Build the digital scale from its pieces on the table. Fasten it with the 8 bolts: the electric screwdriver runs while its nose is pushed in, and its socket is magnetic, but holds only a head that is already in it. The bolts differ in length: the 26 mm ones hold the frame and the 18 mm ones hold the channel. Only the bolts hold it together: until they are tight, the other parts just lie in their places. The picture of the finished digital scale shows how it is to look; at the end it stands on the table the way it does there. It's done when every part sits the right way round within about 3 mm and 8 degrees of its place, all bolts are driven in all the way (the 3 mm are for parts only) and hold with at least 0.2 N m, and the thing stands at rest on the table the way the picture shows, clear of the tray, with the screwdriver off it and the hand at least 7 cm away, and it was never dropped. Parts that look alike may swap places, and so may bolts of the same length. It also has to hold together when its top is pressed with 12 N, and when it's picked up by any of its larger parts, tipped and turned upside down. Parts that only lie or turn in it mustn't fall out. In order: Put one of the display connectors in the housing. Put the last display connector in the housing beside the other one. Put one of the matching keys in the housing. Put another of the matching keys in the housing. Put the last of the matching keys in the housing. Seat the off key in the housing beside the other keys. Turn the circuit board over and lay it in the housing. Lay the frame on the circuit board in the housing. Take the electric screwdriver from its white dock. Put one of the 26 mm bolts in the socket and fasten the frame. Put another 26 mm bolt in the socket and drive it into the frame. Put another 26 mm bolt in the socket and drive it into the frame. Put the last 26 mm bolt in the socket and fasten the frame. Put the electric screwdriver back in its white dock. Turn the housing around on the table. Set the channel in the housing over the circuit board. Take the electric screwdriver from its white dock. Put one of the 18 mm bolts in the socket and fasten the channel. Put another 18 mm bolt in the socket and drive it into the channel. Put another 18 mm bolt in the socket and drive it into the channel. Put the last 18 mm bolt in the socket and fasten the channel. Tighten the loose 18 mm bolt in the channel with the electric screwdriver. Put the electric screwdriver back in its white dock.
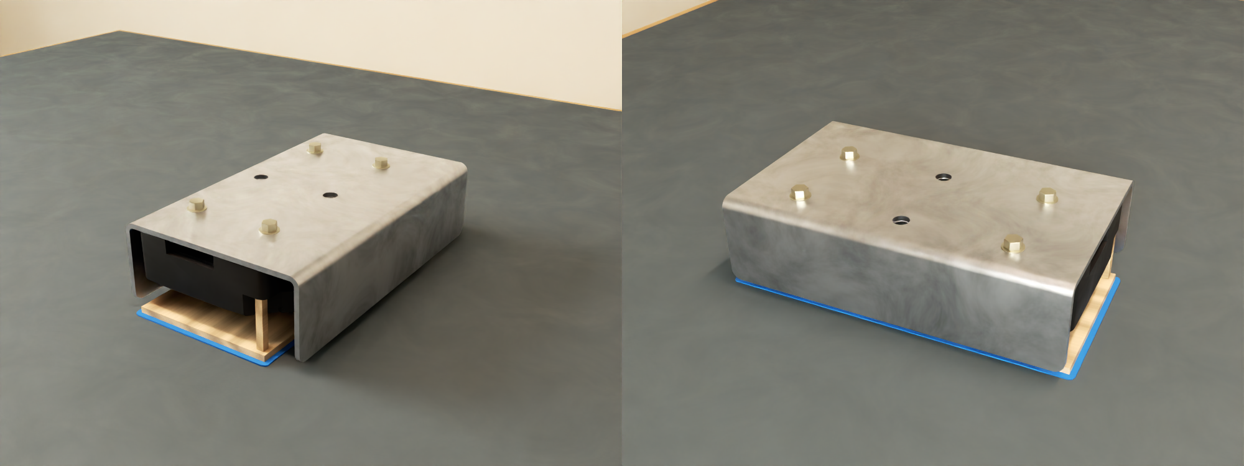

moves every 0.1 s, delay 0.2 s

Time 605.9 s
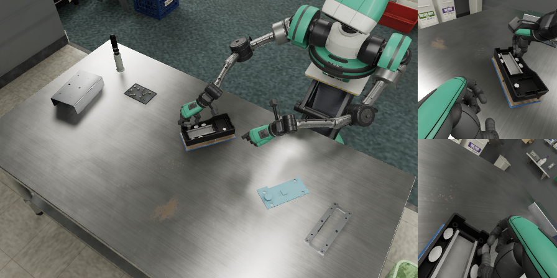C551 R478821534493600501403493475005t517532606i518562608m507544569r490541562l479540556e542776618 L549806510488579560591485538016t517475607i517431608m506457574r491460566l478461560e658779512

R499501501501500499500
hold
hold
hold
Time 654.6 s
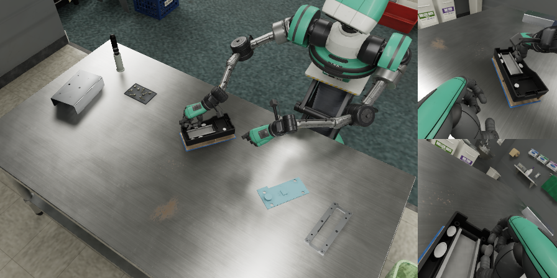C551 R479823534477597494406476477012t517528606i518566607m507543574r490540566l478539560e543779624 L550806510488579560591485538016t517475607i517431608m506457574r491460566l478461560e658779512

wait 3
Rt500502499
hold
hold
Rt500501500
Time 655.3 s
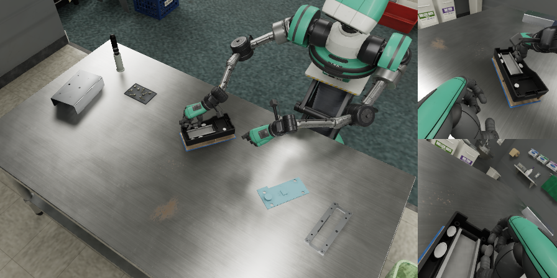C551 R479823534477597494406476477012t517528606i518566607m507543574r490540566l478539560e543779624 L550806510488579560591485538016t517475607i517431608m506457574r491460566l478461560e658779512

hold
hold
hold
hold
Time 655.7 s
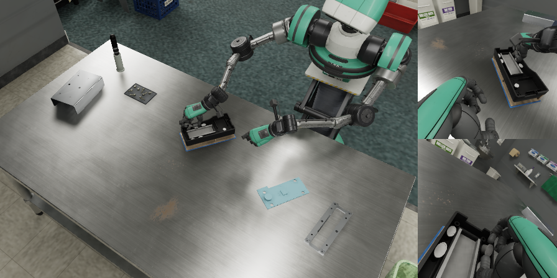C551 R479823534477597494406476477012t517528606i518566607m507543574r490540566l478539560e543779624 L550806510488579560591485538016t517475607i517431608m506457574r491460566l478461560e658779512

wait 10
Rt500501501
hold
R499499500
Rt500501500
R499498500
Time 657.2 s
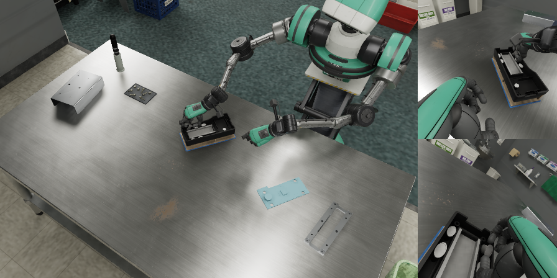C551 R479823534477597494406476477012t517527607i518566607m507543574r490540566l478539560e543779624 L550806510488579560591485538016t517475607i517431608m506457574r491460566l478461560e658779512

R498498500t500502499
R498498500
R499498500
R499498500
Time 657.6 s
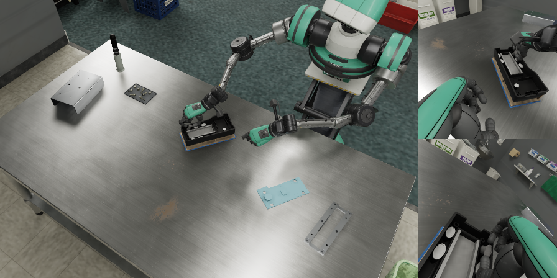C551 R478823534477597494406476477013t517527607i518566607m507543574r490540566l478539560e543778624 L550806510488579560591485538016t517475607i517431608m506457574r491460566l478461560e658779512

R499498500
R499498500
R499498500
R499498500
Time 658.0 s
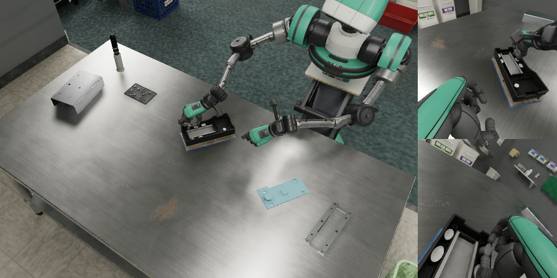C551 R478822534477597494406476477011t518528606i518566607m507543574r490540566l478539560e543778624 L550806510488579560591485538016t517475607i517431608m506457574r491460566l478461560e658779512

R499498500
hold
R500499499t500499500
hold
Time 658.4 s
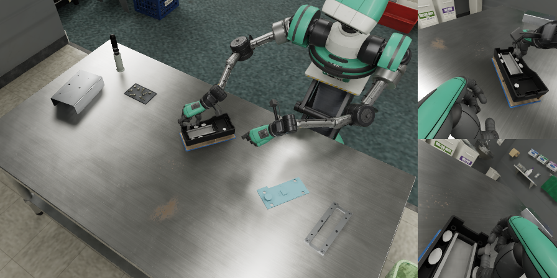C551 R477821534477597494406476477011t518529606i518566607m507543574r490540566l478539560e542778623 L549806510488579560591485538016t517475607i517431608m506457574r491460566l478461560e658779512

hold
hold
hold
hold
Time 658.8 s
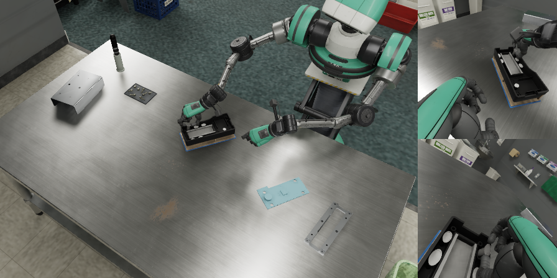C551 R477821534477597494406477477012t517528606i518566607m507543574r490540566l478539560e542778623 L549806510488579560591485538016t517475607i517431608m506457574r491460566l478461560e658779512

hold
hold
hold
hold
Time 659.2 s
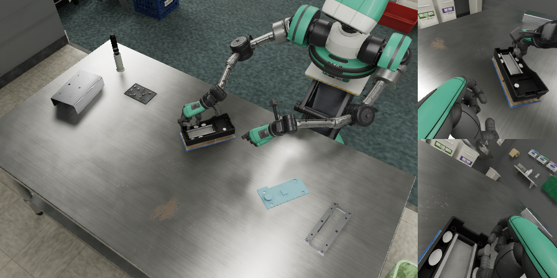C551 R477821534477597494406476477012t517528606i518566607m507543574r490540566l478539560e542778623 L550806510488579560591485538016t517475607i517431608m506457574r491460566l478461560e658779512

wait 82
R500499500500497500500
R501499500500491500500
R501499500499489500500e497492513
hold
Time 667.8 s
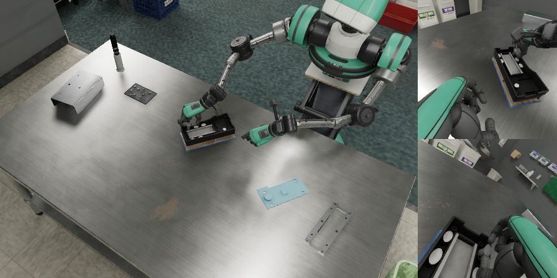C551 R477821534478597493407476471012t518528606i518566607m507543574r490540566l478539560e542777625 L550806510488579560591485538016t517475607i517431608m506457574r491460566l478461560e658779512

R500499501500498500500
Rt499500500
Rt499501500i500499500
Rt499502499i500498499m500500498r500501498l500500498
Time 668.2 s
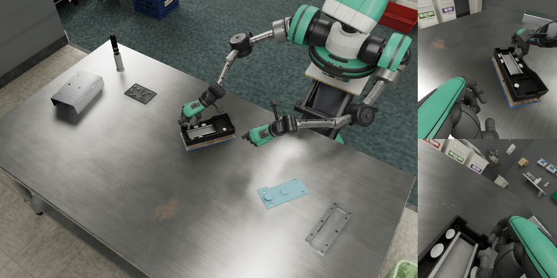C551 R478821533478597491409476466012t518528606i518566607m507543574r490540566l478539560e542776627 L550806510488579560591485538016t517475607i517431608m506457574r491460566l478461560e658779512

Rm500500497r500500497
Rt500502500m500500497l501500497
Ri500499500m500500497r499500497
Rl500501498
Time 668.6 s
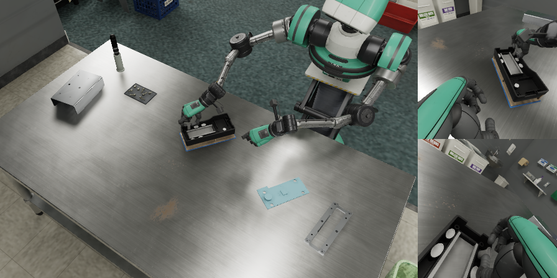C551 R478821534478597491409476466009t518530606i518565606m507543571r491540563l479539557e542776627 L550806510488579560591485538016t517475607i517431608m506457574r491460566l478461560e658779512

Rt499501500m500500498r500501498
Rt499502499i500499500r500501499
hold
hold
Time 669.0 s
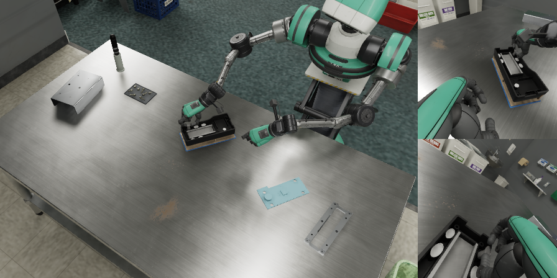C551 R478821534478597491409476466008t518531606i518564607m507543569r490541561l478540555e542776627 L550806510488579560591485538016t517475607i517431608m506457574r491460566l478461560e658779512

Rt500501500i500499500
hold
hold
Rt500501500i500499500
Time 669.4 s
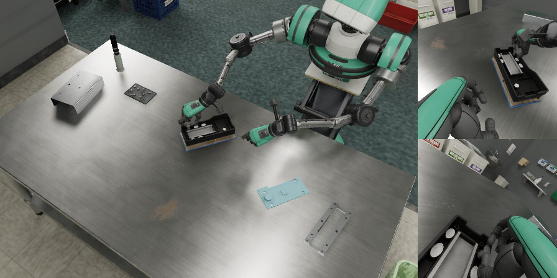C551 R478821534478597491409476466005t518532605i518563607m507543568r490541561l478540555e542776627 L550806510488579560591485538016t517475607i517431608m506457574r491460566l478461560e658779512

hold
hold
Rt500501500i500499500l501500499
hold
hold
Rt500501500i500499500
hold
hold
Rt500501500i500499500
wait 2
Rt500501500i500499500
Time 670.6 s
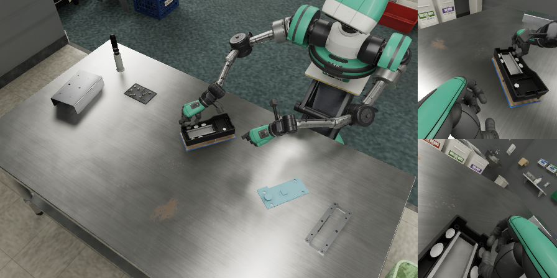C551 R478821534478597491409476466000t518536606i518559607m507543568r490541561l479540555e542776627 L550806510488579560591485538016t517475607i517431608m506457574r491460566l478461560e658779512

hold
hold
Ri500499500
Rt500501500
hold
hold
Ri500499500
hold
Rt500501500
hold
hold
Ri500499500
hold
hold
Rt500501500i500499500
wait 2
Ri500499500
Rt499501500
hold
Ri500499500
Rt500501500
Ri500499500
hold
Rt500501499
Ri500499499
Ri500499500
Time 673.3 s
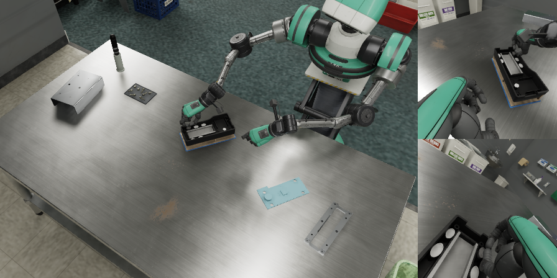C551 R478821534478597491409476466000t517540605i519555607m507543568r490541561l479540555e542776627 L550806510488579560591485538016t517475607i517431608m506457574r491460566l478461560e658779512

R501499500t500501500i500499500
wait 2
R500499501i500499500
R500498501
Rt500501500
hold
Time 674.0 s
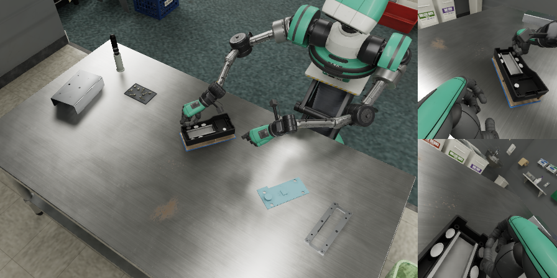C551 R478820534478597491409476466000t518541605i519554607m507543568r490541561l479540555e541776627 L549806510488579560591485538016t517475607i517431608m506457574r491460566l478461560e658779512

hold
hold
Ri500499500
hold
Ri500498499
Rt500501500
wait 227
Rt500497500i500503500m500500502r500500501l500500501
Rt500491501i499508500m500500504r500500502l500500503
Rt500488501i499511500m499500505
Rt500490502i499509501r500500502
Rt500494501m500500502r500500502l500500502
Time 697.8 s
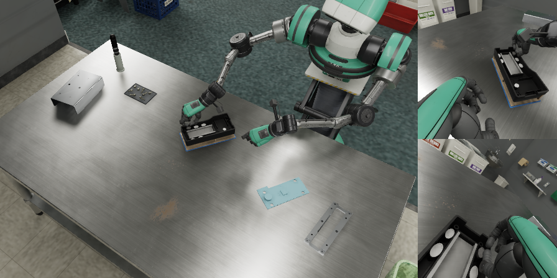C551 R478820534478597491409476466004t517533607i518561607m506543572r490541562l479540557e541776627 L550806510488579560591485538016t517475607i517431608m506457574r491460566l478461560e658779512

Rt500498499r500500502
Rt500499499r500500502l500499501
R500500500500501500500
R501501500500506500500r500499501l501499501
R501502500500510501500
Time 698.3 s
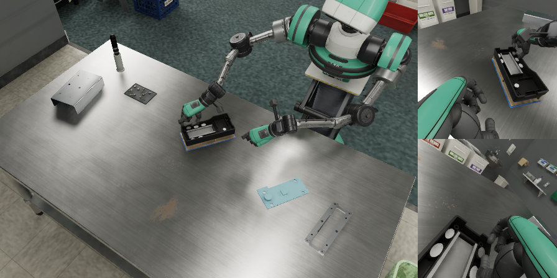C551 R478820534478597491409476466012t518528606i518566608m506543574r490541565l478539559e541776627 L550806510488579560591485538016t517475607i517431608m506457574r491460566l478461560e658779512

R501504500500508501500
R500505500500505500500
R500506500
R500505500
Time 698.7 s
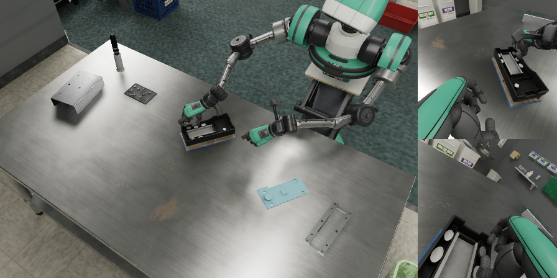C551 R478822534477597493406476477012t518528607i518566608m506543574r490540566l479539560e542778624 L550806510488579560591485538016t517475607i517431608m506457574r491460566l478461560e658779512

R499503500
hold
R498499499
hold
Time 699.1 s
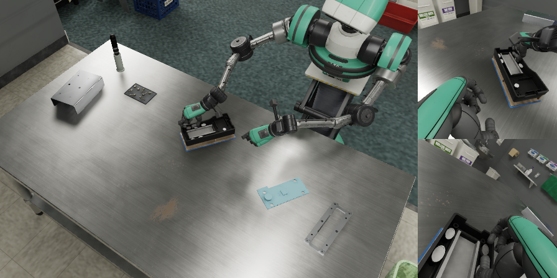C551 R478823534477597493406476477012t518528607i518566608m506543574r490540566l479539560e543778623 L550806510488579560591485538016t517475607i517431608m506457574r491460566l478461560e658779512

R498500500
R498500500
hold
R499499500
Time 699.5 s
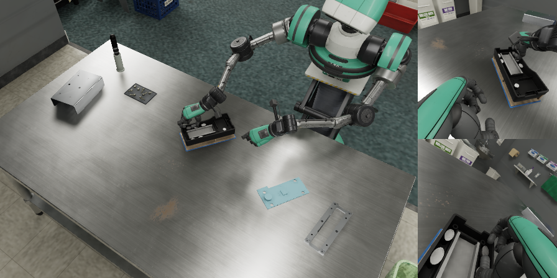C551 R477823534477597493406476477012t518528607i518566608m506543574r490540566l479539560e543778622 L550806510488579560591485538016t517475607i517431608m506457574r491460566l478461560e658779512

hold
hold
hold
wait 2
Rt499501499
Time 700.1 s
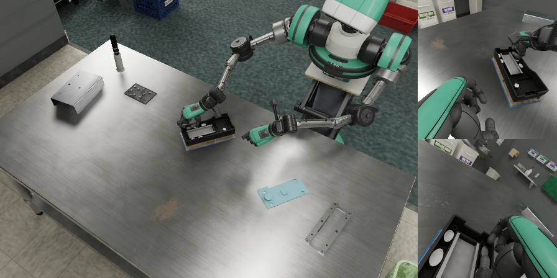C551 R476823534477597493406476477012t518527607i518566608m506543574r490540566l479539560e543778622 L550806510488579560591485538016t517475607i517431608m506457574r491460566l478461560e658779512

hold
hold
hold
R501499500
R502499501t500501500
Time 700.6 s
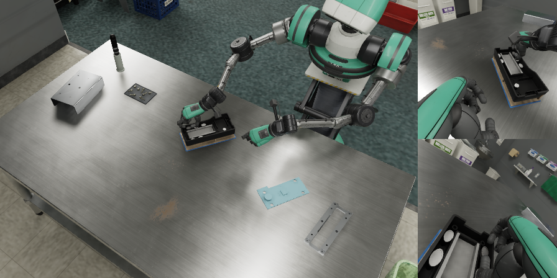C551 R476823533477597493406476477012t517528606i518566608m506543574r490540566l479539560e543778622 L550806510488579560591485538016t517475607i517431608m506457574r491460566l478461560e658779512

R503499502
R503498501
R502495501
R502491501
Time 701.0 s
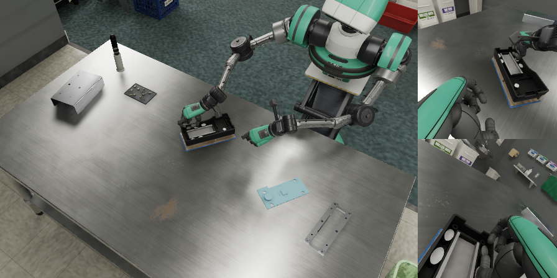C551 R477823534477597493406476477011t517529606i518566608m506543574r490540566l479539560e543778623 L549806510488579560591485538016t517475607i517431608m506457574r491460566l478461560e658779512

R501485501
R500480501t500499500
R500478500
R501480500
